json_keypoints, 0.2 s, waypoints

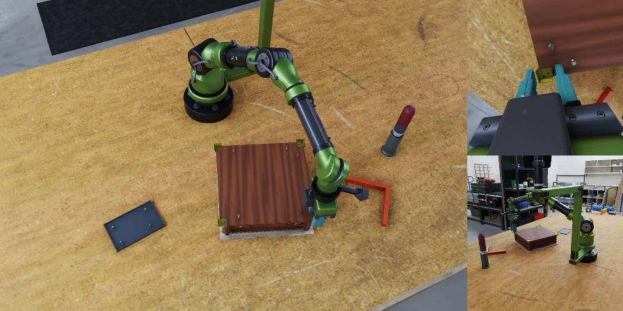R 561 79 98, 0 0 -100, -94 35 0, 33. Camera 943 -341 1097, -53 24 -81, 41 91 1
{"arm": {"points": [561.2, 78.3, 218.0, 585.7, 69.4, 97.9, 536.2, 87.6, 98.1]}}

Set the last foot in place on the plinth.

{"arm": {"points": [561.3, 78.4, 224.1, 589.0, 68.2, 104.0, 532.9, 88.8, 104.2]}}
